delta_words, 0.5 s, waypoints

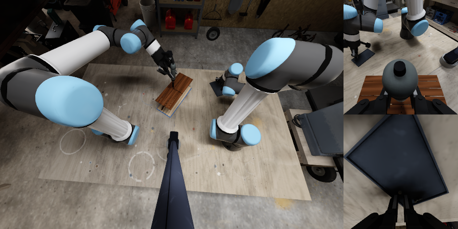R 420 806 618, 10 93 36, -96 0 26, 10. L 2 556 500, 61 68 -40, -56 2 -83, 31. Camera 839, 0 93 37, 100 0 0

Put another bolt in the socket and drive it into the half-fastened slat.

R down 3 tipaway 0 close 10 L up 1 tipaway 0 close 21
